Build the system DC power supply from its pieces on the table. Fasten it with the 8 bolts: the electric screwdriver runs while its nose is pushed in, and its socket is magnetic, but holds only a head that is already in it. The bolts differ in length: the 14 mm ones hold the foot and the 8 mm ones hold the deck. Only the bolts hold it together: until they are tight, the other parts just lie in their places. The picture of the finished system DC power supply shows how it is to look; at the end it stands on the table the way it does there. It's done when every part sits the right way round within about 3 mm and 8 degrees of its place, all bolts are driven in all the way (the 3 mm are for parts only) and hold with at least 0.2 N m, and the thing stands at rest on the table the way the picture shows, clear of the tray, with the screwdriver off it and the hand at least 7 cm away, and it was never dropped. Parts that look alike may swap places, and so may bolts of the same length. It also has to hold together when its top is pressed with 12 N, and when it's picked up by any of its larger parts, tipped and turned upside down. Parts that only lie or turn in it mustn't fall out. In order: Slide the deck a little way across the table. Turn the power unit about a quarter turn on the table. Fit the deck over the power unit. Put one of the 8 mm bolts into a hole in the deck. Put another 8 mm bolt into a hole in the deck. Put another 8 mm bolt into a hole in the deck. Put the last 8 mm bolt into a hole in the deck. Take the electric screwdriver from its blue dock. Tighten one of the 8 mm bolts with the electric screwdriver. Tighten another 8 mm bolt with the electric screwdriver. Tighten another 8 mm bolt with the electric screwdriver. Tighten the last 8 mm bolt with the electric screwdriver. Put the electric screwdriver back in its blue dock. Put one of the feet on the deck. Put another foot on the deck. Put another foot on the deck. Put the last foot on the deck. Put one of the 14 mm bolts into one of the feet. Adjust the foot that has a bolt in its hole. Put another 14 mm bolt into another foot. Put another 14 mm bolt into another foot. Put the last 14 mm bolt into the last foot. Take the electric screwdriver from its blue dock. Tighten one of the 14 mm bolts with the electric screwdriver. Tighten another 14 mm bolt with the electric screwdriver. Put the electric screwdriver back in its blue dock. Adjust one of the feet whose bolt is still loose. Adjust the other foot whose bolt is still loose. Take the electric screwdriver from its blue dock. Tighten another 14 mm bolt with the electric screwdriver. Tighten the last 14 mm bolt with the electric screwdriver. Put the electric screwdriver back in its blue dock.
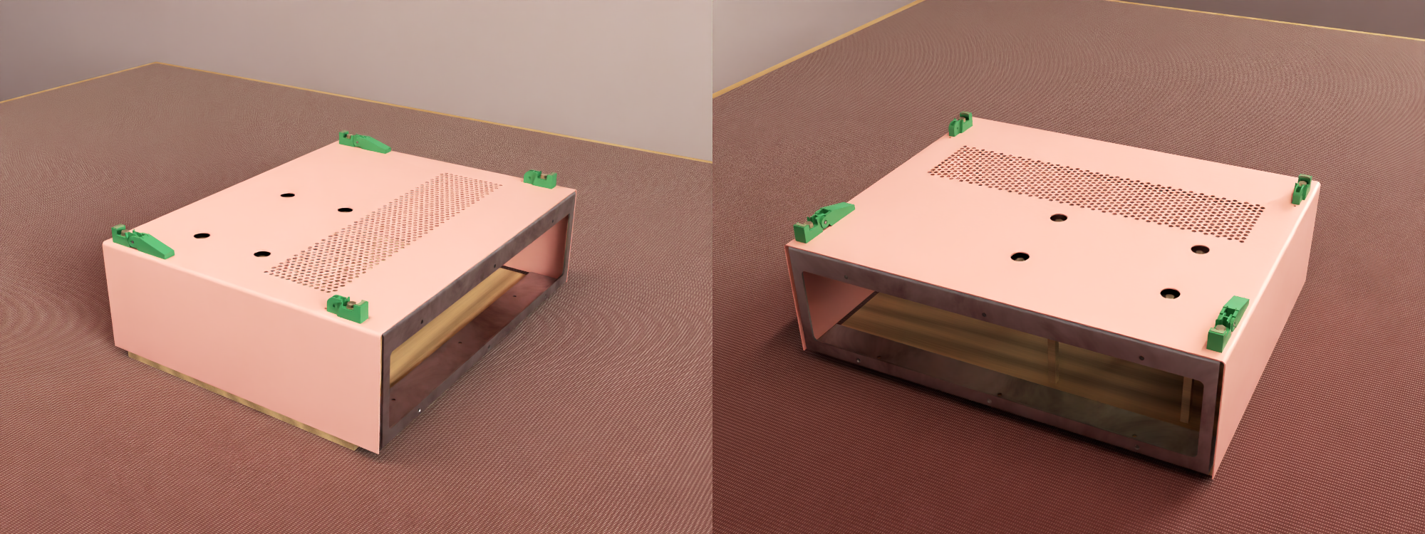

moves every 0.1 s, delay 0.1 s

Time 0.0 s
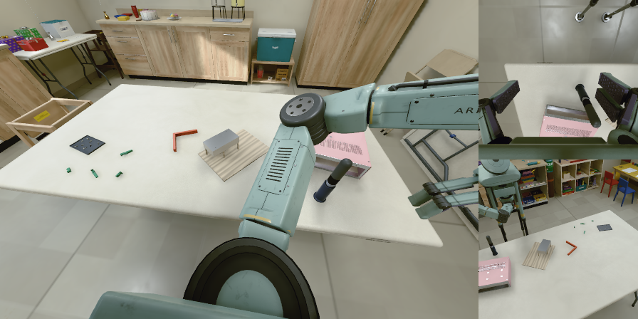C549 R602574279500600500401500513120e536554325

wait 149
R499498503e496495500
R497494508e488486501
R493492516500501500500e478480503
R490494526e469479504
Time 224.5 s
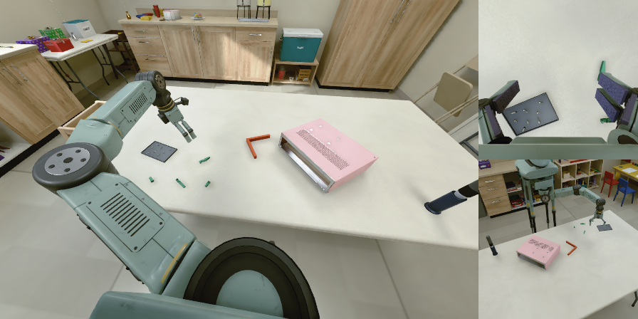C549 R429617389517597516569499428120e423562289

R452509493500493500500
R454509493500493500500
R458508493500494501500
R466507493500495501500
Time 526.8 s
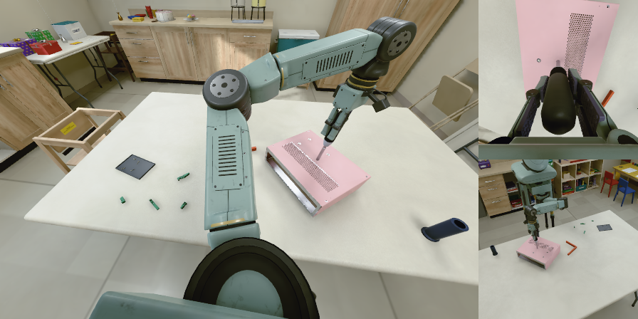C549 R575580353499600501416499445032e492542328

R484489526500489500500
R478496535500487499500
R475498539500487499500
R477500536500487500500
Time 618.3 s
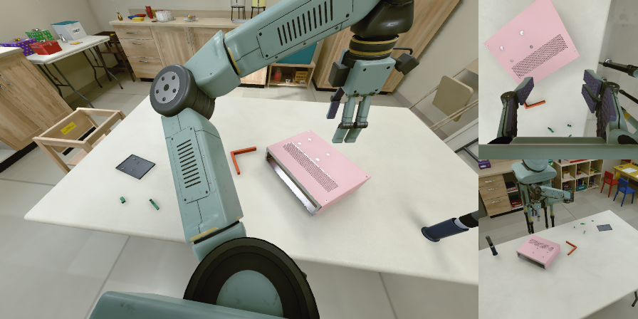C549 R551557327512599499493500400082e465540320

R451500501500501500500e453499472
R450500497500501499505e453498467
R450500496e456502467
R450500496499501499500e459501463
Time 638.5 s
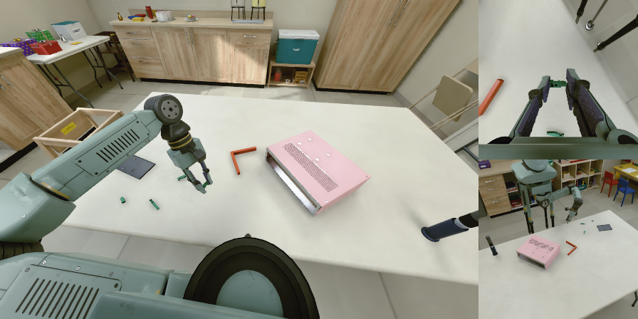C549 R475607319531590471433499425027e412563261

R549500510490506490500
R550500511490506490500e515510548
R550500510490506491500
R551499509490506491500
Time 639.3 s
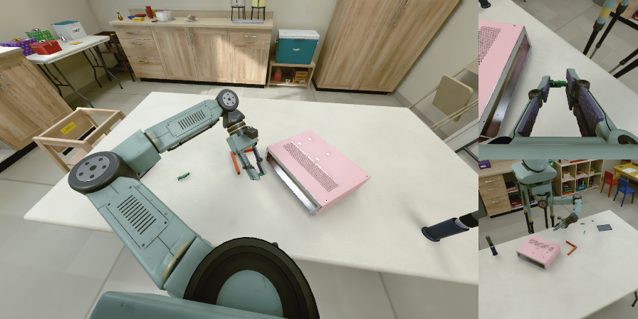C549 R519607328544564437419498441027e432575303

R549501509489505491500
R548501509490506492500
R544503508491505493500e539516529
R536504507492504494500
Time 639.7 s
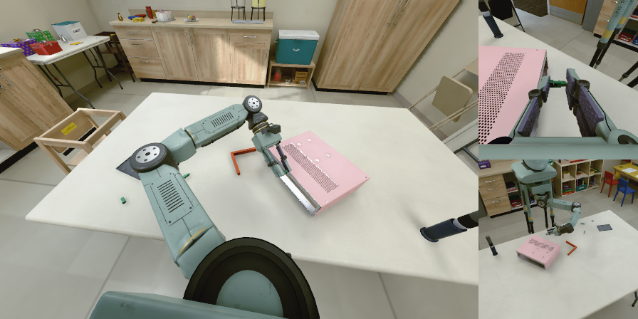C549 R540608332544547424414499450027e449584318

R525505506494503495500
R515506504496502497500
hold
R501501500
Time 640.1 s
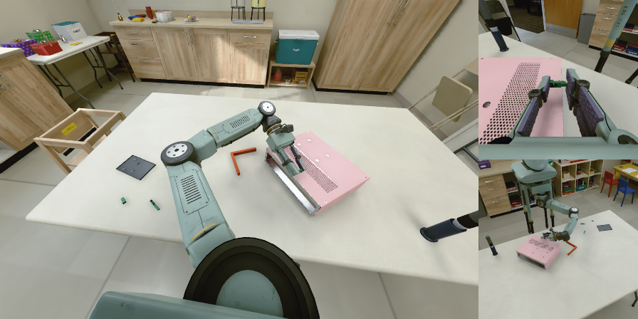C549 R550610334543537418411500454027e457589323

hold
hold
hold
hold
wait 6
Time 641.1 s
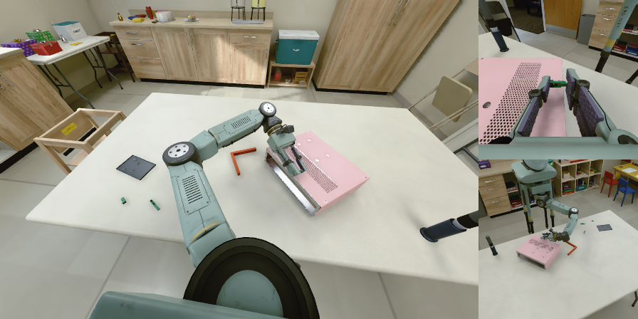C549 R550610334543538418412500453027e457588323

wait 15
R500502500
R500506500
R499509500
R499510500
R499509500
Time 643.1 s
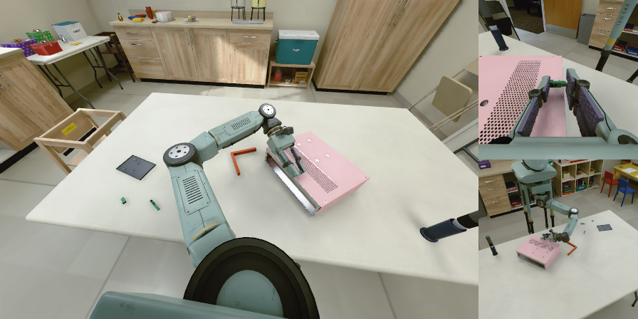C549 R550613334543538418412500453027e457590322

R500507500
R500505500500500500514
R500502500500500500510
hold
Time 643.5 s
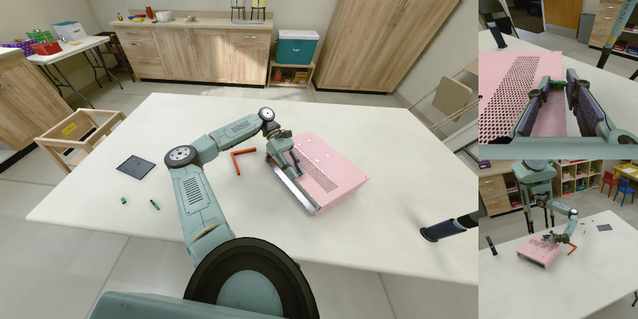C549 R550616334543537418412500453032e457592322

hold
hold
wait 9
R500499500
R499494502
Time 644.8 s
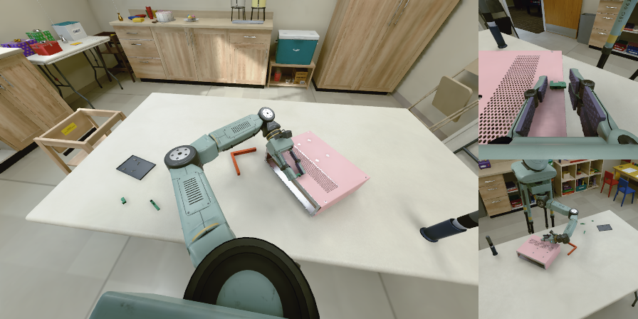C549 R550616334543537418412500453037e457591322

R499489503501500501505
R500489502509500505500
R501491499517500509500
R501494498521499511497e492460499
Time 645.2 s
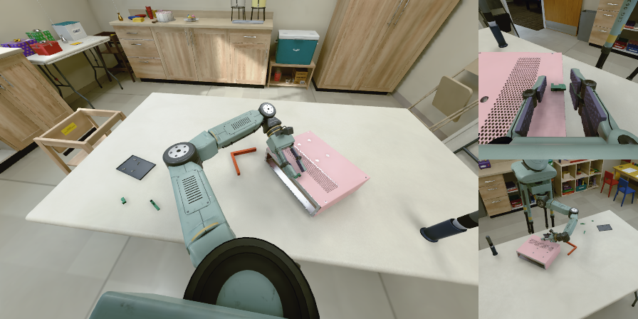C549 R549612335541547422412500453042e456583323

R501496497524499513500
R501497497525499514500
R502496496526499514504
R502497496526499515500
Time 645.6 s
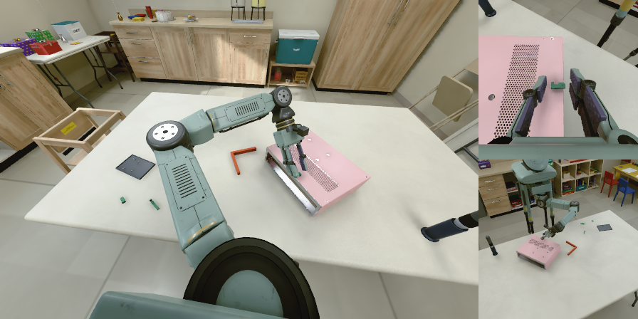C549 R550609334529579446412499452040e454563321

R502497496527499515503
R502497497526499514500
R501497497524499513500e513472499
R501498498519499510500e512492505
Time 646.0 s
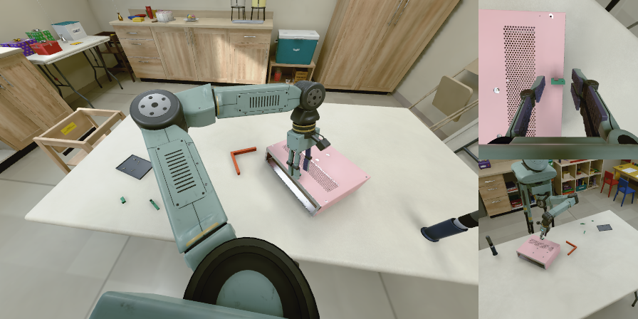C549 R551608332509598483413499450045e459545319

R501499499513500507500e509500505
R500499499507500504500
R500499500
hold
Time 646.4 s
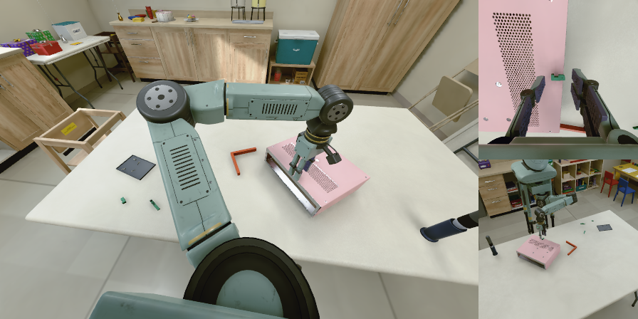C549 R551608331500600500414500450045e461545320

hold
hold
hold
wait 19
R500500500500500500495
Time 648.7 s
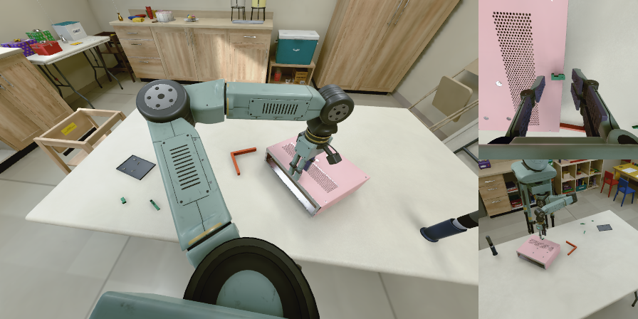C549 R551608331500600500414500450045e461545320

R500503500
R500507500500500500494
R500510500
R499511500500499500500
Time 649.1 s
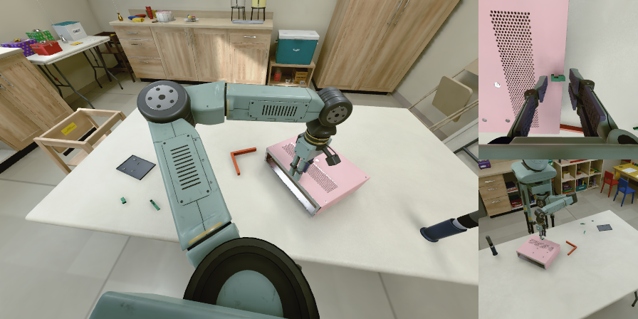C549 R551611331500600500414500450037e461546321

R499510499
R500508499500500500500
R501505500
R500502500
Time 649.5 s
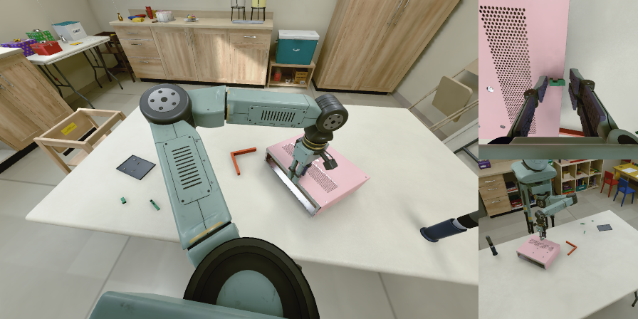C549 R551614331500600500414500449037e461547321

hold
R500500500500500500485
hold
hold
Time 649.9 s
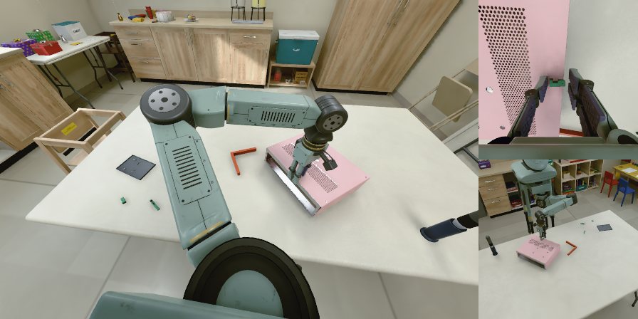C549 R551615331500600500414500449027e461547321

hold
hold
R500500500500500500493
R500500500500500500504
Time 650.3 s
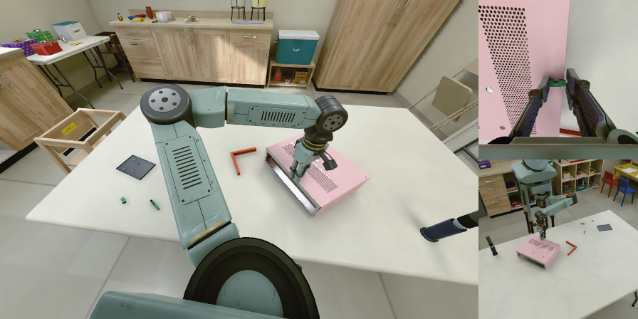C549 R551615331500600500414500449027e461547321

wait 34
R500498500499500500500
R500494500497500499500
R500491501494500496500
R499493501487500492500
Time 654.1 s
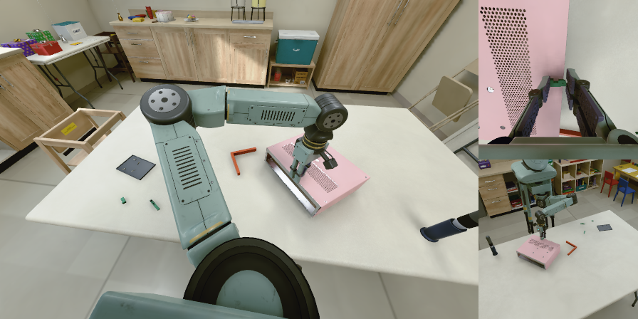C549 R551613331501600496414499449027e460549321

R499496502481501490500
R499499502478501488500
R499499503477501487500
R499499503476501487500
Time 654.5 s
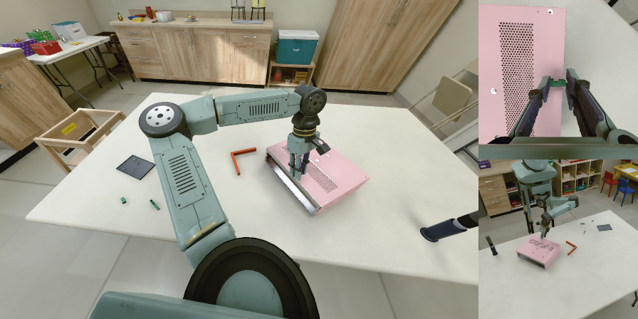C549 R551611332517593468413499450027e454564321

R499499503475501486500
R499499503474501486500
R499498502475501486500
R499498502476501486500
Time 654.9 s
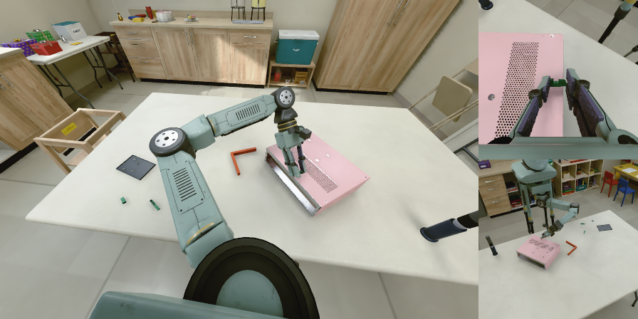C549 R550610333535568436412499452027e455582322

R499499502478501488500
R499499502483501491500
R499499501488500494500
R500500500495500497500
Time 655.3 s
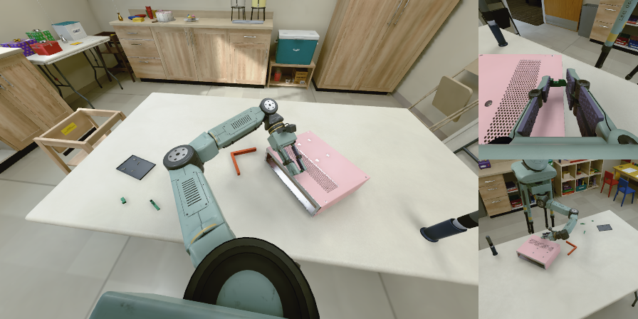C549 R549610334543540419412500453027e457594322

R500500500
hold
hold
hold
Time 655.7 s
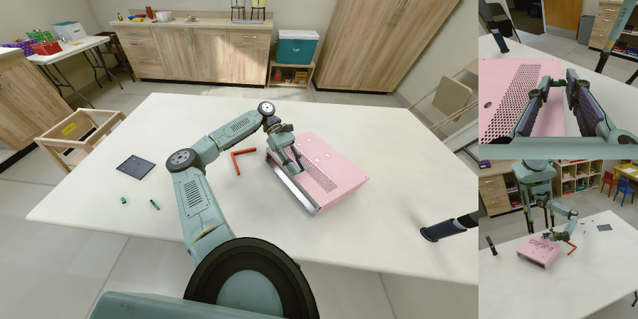C549 R549609334544537418412500453027e458594322

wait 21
R500501500
R500505500
R500510500
R500511500
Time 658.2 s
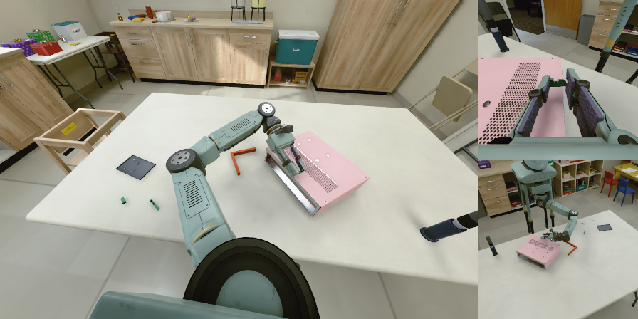C549 R549612334544537418412500453027e458596322

R500510500
R500508499
R501506499500500500514
R501503500500500500510
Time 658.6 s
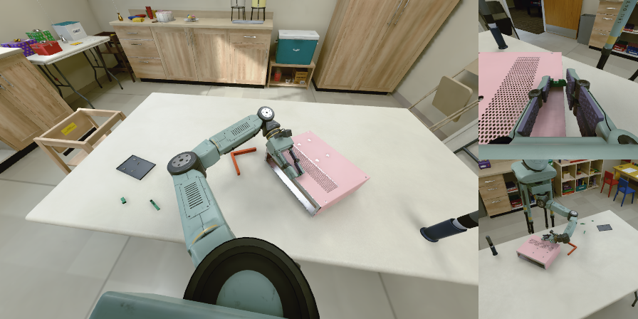C549 R549615334544537418412500453028e458598321

hold
hold
hold
hold
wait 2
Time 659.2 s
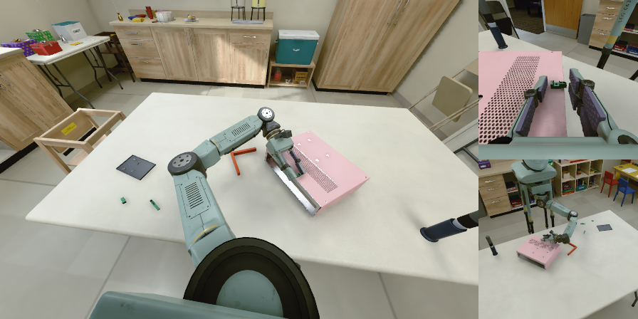C549 R550616334544537418412500453037e458598321

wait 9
R499497501
R498491503
R498488503504505501503
R498490501510512501500
R499493499514518501500e517466515
